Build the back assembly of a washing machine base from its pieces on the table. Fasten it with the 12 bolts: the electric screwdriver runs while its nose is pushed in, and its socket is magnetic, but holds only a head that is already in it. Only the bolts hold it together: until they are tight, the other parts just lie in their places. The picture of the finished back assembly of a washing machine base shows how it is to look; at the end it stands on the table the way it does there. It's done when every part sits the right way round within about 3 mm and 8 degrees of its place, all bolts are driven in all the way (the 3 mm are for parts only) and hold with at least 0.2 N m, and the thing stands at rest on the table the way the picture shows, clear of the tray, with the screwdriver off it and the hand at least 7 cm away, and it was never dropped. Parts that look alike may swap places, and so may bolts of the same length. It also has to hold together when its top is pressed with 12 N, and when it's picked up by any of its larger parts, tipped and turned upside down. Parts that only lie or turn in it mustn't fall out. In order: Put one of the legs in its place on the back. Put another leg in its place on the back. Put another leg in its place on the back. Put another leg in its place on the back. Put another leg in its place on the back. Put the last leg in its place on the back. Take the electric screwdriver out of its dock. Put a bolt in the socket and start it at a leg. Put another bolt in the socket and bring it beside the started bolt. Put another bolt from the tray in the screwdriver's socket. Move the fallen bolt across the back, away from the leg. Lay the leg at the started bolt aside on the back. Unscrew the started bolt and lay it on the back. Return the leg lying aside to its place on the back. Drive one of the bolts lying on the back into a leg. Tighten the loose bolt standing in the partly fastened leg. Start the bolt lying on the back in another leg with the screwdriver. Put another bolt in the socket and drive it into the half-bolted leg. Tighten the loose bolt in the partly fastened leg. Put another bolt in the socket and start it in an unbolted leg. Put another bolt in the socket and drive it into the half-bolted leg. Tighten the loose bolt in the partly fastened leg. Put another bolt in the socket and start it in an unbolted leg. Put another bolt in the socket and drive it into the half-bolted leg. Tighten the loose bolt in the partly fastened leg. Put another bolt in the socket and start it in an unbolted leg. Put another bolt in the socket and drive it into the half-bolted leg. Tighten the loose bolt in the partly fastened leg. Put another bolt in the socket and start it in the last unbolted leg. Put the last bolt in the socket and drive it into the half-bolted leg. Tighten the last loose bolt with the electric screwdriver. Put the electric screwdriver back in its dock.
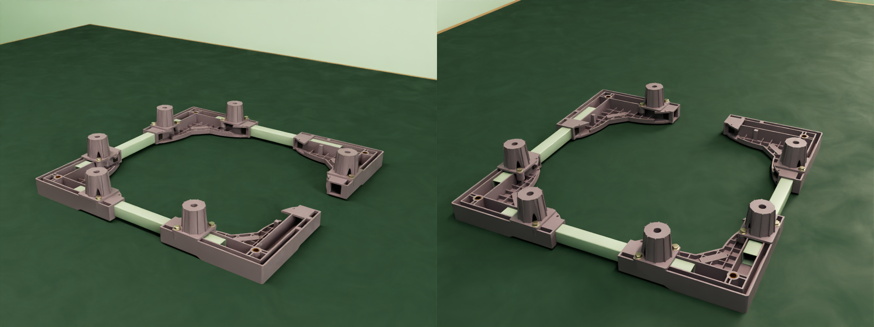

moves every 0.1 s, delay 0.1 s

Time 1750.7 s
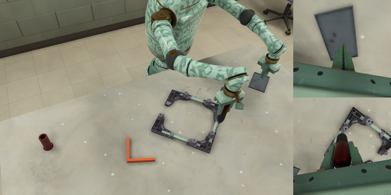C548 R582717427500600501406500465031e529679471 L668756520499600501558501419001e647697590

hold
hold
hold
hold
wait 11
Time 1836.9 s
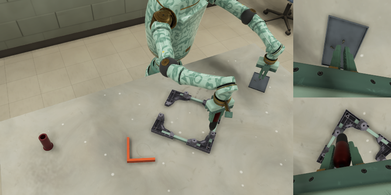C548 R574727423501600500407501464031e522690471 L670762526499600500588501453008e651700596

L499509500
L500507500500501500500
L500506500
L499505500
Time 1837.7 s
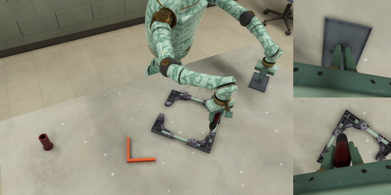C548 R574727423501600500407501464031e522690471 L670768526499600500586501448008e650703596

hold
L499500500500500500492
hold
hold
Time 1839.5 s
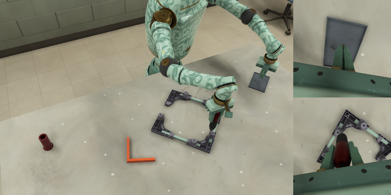C548 R574727423501600500407501464031e522690471 L670760526499600500586501448001e652700597

L499486499
L500492499
hold
hold
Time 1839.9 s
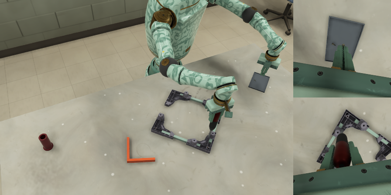C548 R574727423501600500407501464031e522690471 L670755526499600500586501448001e653697597

hold
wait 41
R500502500
R500500500
R498499499501500499500
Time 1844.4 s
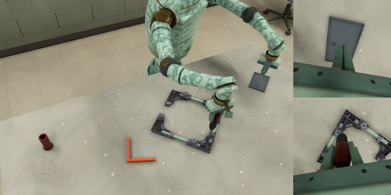C548 R574727423501600500407501464031e523690471 L670755526499600500586501448001e653697597

R493500497502500495500
R488501496504500491500
R485502495504500489500
R484504495505500488500
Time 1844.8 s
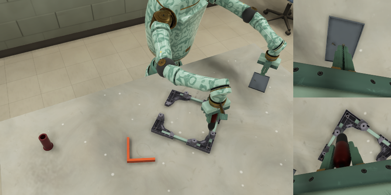C548 R570726422510599504407511464031e519691471 L670755526499600500586501448001e653697597

R484504495505500488500
R484504495505500488500
R484505494505500488500
R486505495505500489500
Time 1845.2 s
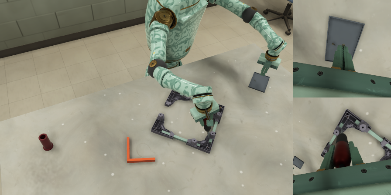C548 R563728419529595511411531466031e509693471 L670755526499600500586501448001e653697597

R490504496503500492500
R494503498502500495500
R496501499
R497499500500500499500
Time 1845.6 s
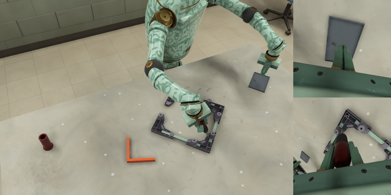C548 R559729418540590516416543468031e505694472 L670755526499600500586501448001e653697597

R498496500
R499494500
R500491500500500501500
R500487501499500502500
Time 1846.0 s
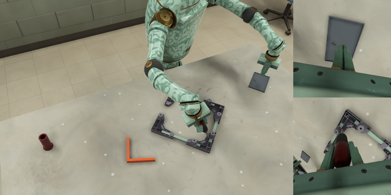C548 R558728417540590516416543468031e505694472 L670755526499600500586501448001e653697597

R503482502498500504500
R504482502498500504500
R504485502499500503500
R505488503499500503500
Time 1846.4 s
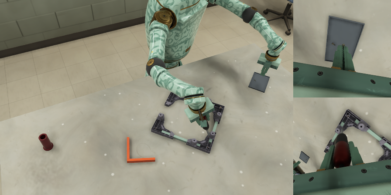C548 R560722418535593513413537467031e507691471 L670755526499600500586501448001e653697597

R511488506498500505500
R521488509497500509500
R530490511495499513500
R534494512494499515500
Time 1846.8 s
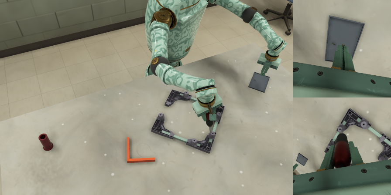C548 R567717420524597510410526466031e512688470 L670755526499600500586501448001e653697597

R533497513494500515500
R527498512495500512500
R519499509497500508500 L499499501
R511499506498500505500
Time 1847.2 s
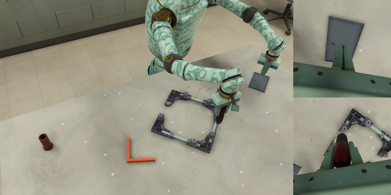C548 R580717425504600502407504464031e527685471 L670755526499600500586501448001e653697597

hold
hold
hold
hold
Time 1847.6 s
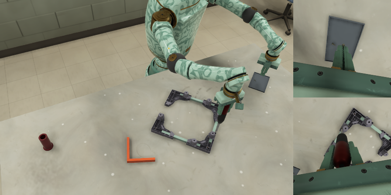C548 R582717426501600501407501464031e531684472 L670755526499600500586501448001e653697597

hold
hold
hold
hold
R500498501
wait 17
R499499501
R500501501
R500503501
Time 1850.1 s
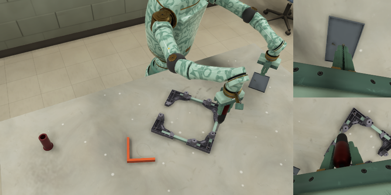C548 R582717426501600501407501464031e530684472 L670755526499600500586501448001e653697597

R500504500
R499503500
R499503501
R499503501
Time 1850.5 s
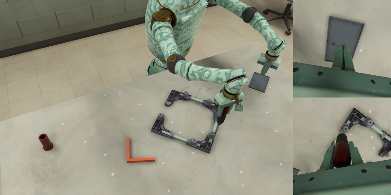C548 R582719426501600501407501464031e530685472 L670755526499600500586501448001e653697597

R499503501
R499502501
R499502501
R500503502
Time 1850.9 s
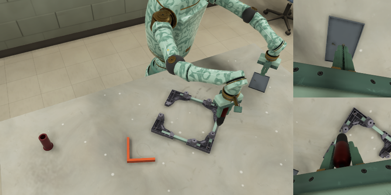C548 R582721426501600501407501464031e530687472 L670755526499600500586501448001e653697597

R500503501
R500503501
R500503501
R499503501
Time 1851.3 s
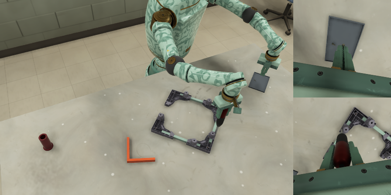C548 R582724426501600501407501464031e529688472 L670755526499600500586501448001e653697597

R500502501
hold
hold
R500499501
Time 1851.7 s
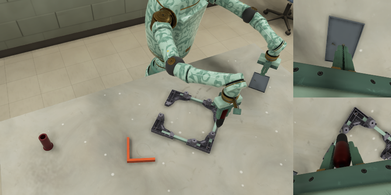C548 R582725426501600501407501464031e529689472 L670755526499600500586501448001e653697597

hold
R499500501
hold
R499500500
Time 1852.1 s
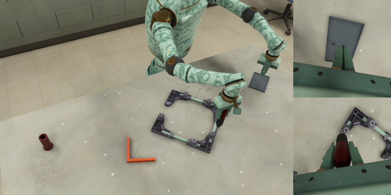C548 R582725426501600500407501464031e529689472 L670755526499600500586501448001e653697597

hold
R500501500
R500502501
R499504501
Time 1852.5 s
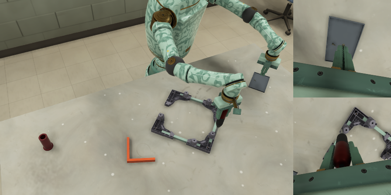C548 R582725426501600501407501464031e529689472 L670755526499600500586501448001e653697597

R499504500
R499504500
R499504501
R500503501
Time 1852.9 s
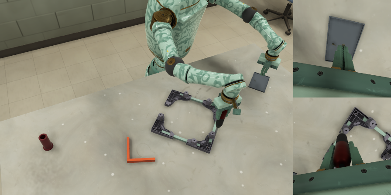C548 R582726426500600500407500464031e529690472 L670755526499600500586501448001e653697597

R500503501
hold
R499503500
R499503500
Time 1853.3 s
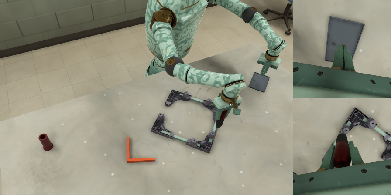C548 R582726426501600500407500464031e529690472 L670755526499600500586501448001e653697597

hold
hold
R500503500
R500504500
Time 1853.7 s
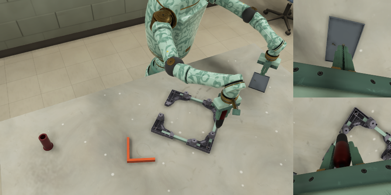C548 R582726426501600500407501464031e529690472 L670755526499600500586501448001e653697597

hold
R500503501
hold
hold
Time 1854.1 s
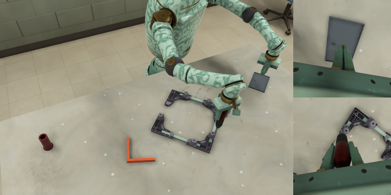C548 R582727426500600500407500464031e529690472 L670755526499600500586501448001e653697597

hold
hold
R500503500
hold
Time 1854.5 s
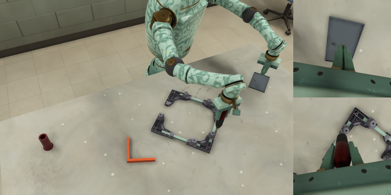C548 R582727426500600500407500464031e529690472 L670755526499600500586501448001e653697597

hold
hold
hold
R499503500
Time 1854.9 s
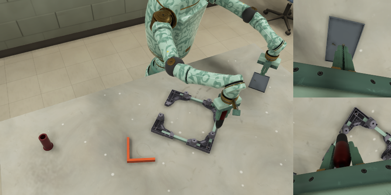C548 R582727426500600500407501464031e529690472 L670755526499600500586501448001e653697597

hold
hold
hold
hold
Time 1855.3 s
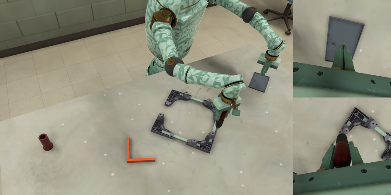C548 R582727426501600500407501464031e529690472 L670755526499600500586501448001e653697597

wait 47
L499499500500499500500
R500500500 L498499500498494501500
R501499501499500501500 L497498500497487502500
R504500505496500504500 L494497500495479504500
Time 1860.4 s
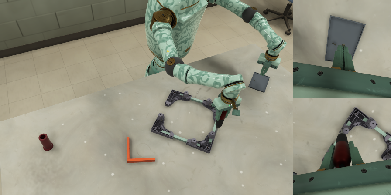C548 R582726426501600501407501464031e529690472 L670755526499600499588501452001e653697598

R506501509494500506500 L490496500494471506500
R508501511491500507500 L488495500493465509500
R510502512490500508500 L487494500493461511500e511499520
R511503513490500509500 L487494500494460513500
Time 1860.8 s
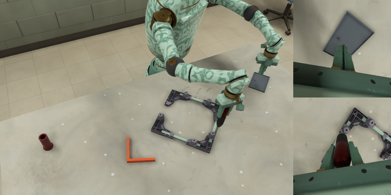C548 R584726430493599492407490464031e530690472 L666754526493599488599506491001e657698604

R510505514489500508500 L487494500494460514500
R510506514489500508500 L487494500495460516500
R509506512490500508500 L487492501496461518500
R508505510492500506500 L487493501497462519500
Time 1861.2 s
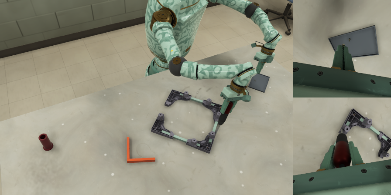C548 R589728435480595476410472467031e534690473 L661751526485595473583527548001e661699613

R505503507495500503500 L487494500498463520500
R503501504498500501500 L486493500499464522500
R502499502499500500500 L487492500499464523500
R501497502500500500500e500493499 L488493500500465524500
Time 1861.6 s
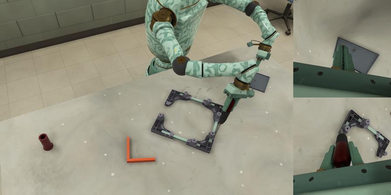C548 R592729438473591467412463470031e538690474 L655748527476588459533547581001e664700622

R500495502 L487493500501467525500
R500492501500500499500 L487492500502468527500
R499488500501500499500 L487492500502468528500
R498483498503500498500 L487493500503469529500
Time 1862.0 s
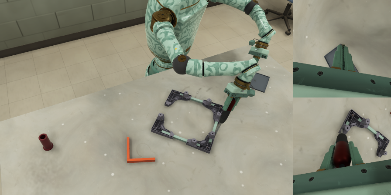C548 R592728439473591468412463470031e538688474 L650745527469578446470546583001e665702629

R497481497504500497500 L487493499504471530500
R498484499 L487494498504475529500e501502510
R500487502501499499500e498487499 L487496496503479525500
R504485509503498499500 L488500491502485518500
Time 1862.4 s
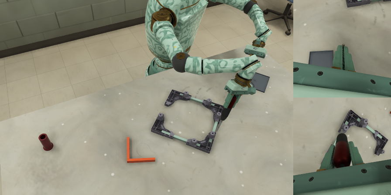C548 R591721438476593472411468469031e537684473 L644743526464567435423517561001e665704634

R507481515505497498500 L487504486501491511500
R512481522507495497500e502482501 L488507484501496505500
R515482527509494496500 L490507486
R516483529511493495500e504484502 L494505490
